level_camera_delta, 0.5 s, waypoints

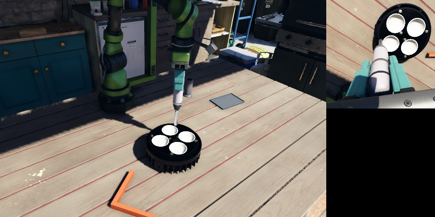R 65 344 672, 0 100 1, -15 1 -99, 32. Camera 590, 2 55 83, 100 -4 0

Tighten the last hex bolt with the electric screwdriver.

R500506500500500500468
